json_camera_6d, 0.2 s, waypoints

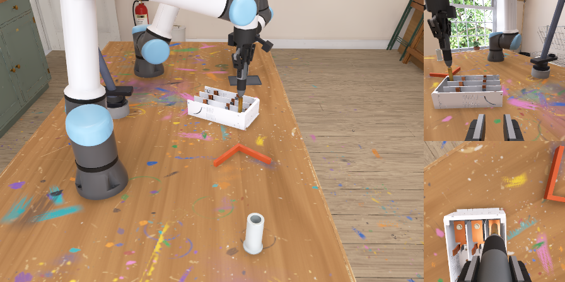R 106 -244 1167, -1 82 57, -51 48 -71, 32. L 128 -442 1523, -50 66 -56, -86 -29 42, 20. Camera 1437, 0 -83 -56
{"right": {"position": [0.106, -0.244, 1.167], "rotation": [0.860, 0.294, -0.417, -0.511, 0.484, -0.711], "gripper": 0.032}, "left": {"position": [0.128, -0.442, 1.523], "rotation": [-0.121, -0.689, -0.714, -0.859, -0.289, 0.423], "gripper": 0.020}}

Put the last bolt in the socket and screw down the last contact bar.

{"right": {"position": [0.106, -0.237, 1.171], "rotation": [0.859, 0.300, -0.414, -0.511, 0.485, -0.710], "gripper": 0.022}, "left": {"position": [0.128, -0.442, 1.523], "rotation": [-0.129, -0.686, -0.716, -0.859, -0.283, 0.427], "gripper": 0.020}}
